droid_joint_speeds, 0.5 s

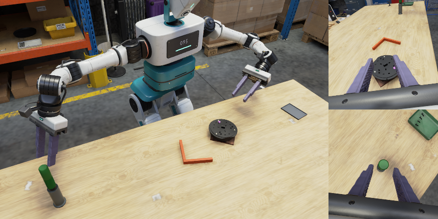R joints 93 90 -66 70 -118 100 -135, 348 -766 248, 13 -37 -92, -95 -31 -1, 50. L joints 47 59 -46 108 -61 56 -54, 462 97 180, 13 -89 -43, -99 -14 -1, 50. Torso joints 286. Base. Camera 1021 -776 927, -61 46 -65, 60 80 0

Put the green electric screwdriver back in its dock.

done
